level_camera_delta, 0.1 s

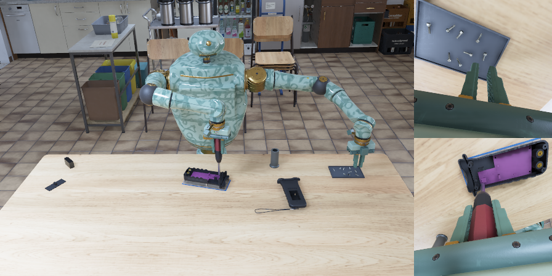R 15 907 1525, 1 100 3, -95 0 32, 30. L 666 1028 1551, 0 100 0, 100 0 9, 15. Base. Camera 1078, -2 48 87, 100 4 0

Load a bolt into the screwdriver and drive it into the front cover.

R500503500500500501470 L500500500 B500500500
